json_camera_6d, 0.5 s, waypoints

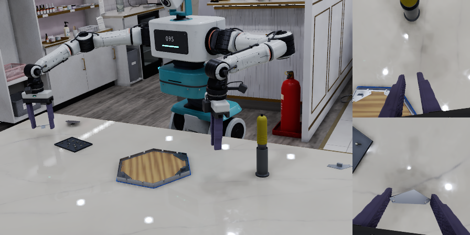R -615 38 2024, 7 94 33, -97 -1 24, 83. L 135 89 1476, 2 93 38, 20 37 -91, 26. Base. Camera 721, -7 -94 -34
{"right": {"position": [-0.615, 0.038, 2.024], "rotation": [-0.226, 0.341, -0.913, -0.972, -0.011, 0.236], "gripper": 0.083}, "left": {"position": [0.135, 0.089, 1.476], "rotation": [0.979, -0.098, 0.179, 0.203, 0.367, -0.908], "gripper": 0.026}, "base": [0.000, 0.000, 0.000]}

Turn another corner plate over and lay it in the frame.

{"right": {"position": [-0.535, -0.001, 1.972], "rotation": [-0.144, 0.197, -0.970, -0.964, 0.195, 0.183], "gripper": 0.073}, "left": {"position": [0.073, 0.054, 1.538], "rotation": [0.948, -0.013, 0.319, 0.270, 0.562, -0.782], "gripper": 0.026}, "base": [-0.001, 0.000, 0.000]}
